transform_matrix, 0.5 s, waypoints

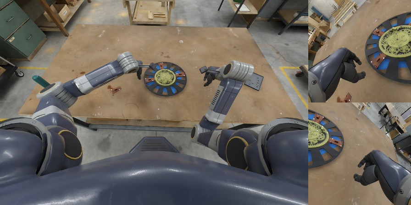R 472 -300 863, 0 0 -100, 98 -18 0, 14, tips 15 27 124, 15 67 125, 6 44 74, -10 40 66, -22 39 59. L 540 89 841, 2 1 -100, -100 5 -2, 14, tips 15 -26 124, 15 -67 126, 7 -44 75, -10 -40 66, -21 -39 59. Base. Head 0 64. Camera 96 0 1350, 44 0 -90, 0 -100 0
right matrix: 0.176 0.984 0.000 0.472 0.984 -0.176 0.002 -0.300 0.002 0.000 -1.000 0.863; gripper: 0.014; thumb: 0.015 0.027 0.124; index: 0.015 0.067 0.125; middle: 0.006 0.044 0.074; ring: -0.010 0.040 0.066; little: -0.022 0.039 0.059
left matrix: -0.049 -0.999 0.018 0.540 -0.999 0.049 0.009 0.089 -0.010 -0.018 -1.000 0.841; gripper: 0.014; thumb: 0.015 -0.026 0.124; index: 0.015 -0.067 0.126; middle: 0.007 -0.044 0.075; ring: -0.010 -0.040 0.066; little: -0.021 -0.039 0.059
base: 0.000 0.000 0.000
head: 0.001 1.111

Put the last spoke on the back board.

right matrix: 0.176 0.984 0.000 0.471 0.984 -0.176 0.001 -0.300 0.001 0.000 -1.000 0.863; middle: 0.006 0.043 0.074; little: -0.021 0.039 0.059
left matrix: -0.628 -0.778 0.005 0.502 -0.778 0.628 0.001 0.202 -0.004 -0.003 -1.000 0.838; middle: 0.006 -0.044 0.075; little: -0.022 -0.039 0.059
head: -0.001 1.110
